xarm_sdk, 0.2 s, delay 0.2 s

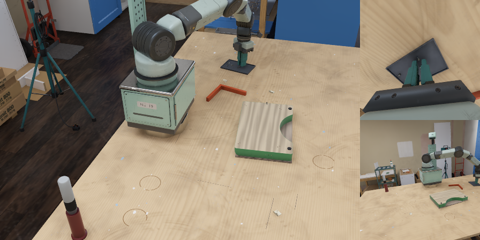R 199 551 784, -2 -3 -100, 82 -57 0, 11. Camera 557 -1236 1749, -30 76 -58, 94 34 -5
arm.set_servo_cartesian([198.9, 550.6, 784.1, 179.9, 2.3, 55.3])
arm.set_gripper_position(103)

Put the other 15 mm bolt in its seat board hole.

arm.set_servo_cartesian([198.8, 550.5, 776.9, 180.0, 2.3, 55.3])
